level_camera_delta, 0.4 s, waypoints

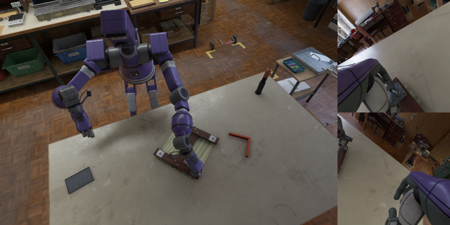R -431 828 526, 0 100 0, 44 0 -90, 11, tips 18 29 106, 18 66 108, 6 43 74, -10 40 66. L 88 1087 409, 3 100 0, -71 3 71, 1, tips 17 -35 107, 18 -57 108, 7 -45 63, -10 -43 56. Base. Camera 1119, -4 79 61, 100 5 0

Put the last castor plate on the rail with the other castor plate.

R500500500500500500499t500500500i500500500m500500500r500500499 L500500500500500500507t500504501i499494500m500501505r500502504 B500500500
